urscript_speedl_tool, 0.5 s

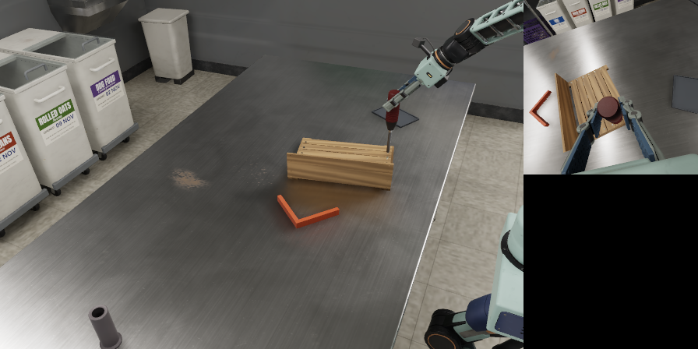R 352 654 1221, -57 77 28, 46 2 89, 36. Base. Camera 859, -4 59 80, 100 6 0

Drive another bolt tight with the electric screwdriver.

speedl(in_tool([-0.001, 0.000, 0.002, 0.00, 0.00, 0.00]), a=5)
rq_move(255)
set_base([0.000, 0.000, 0.000])
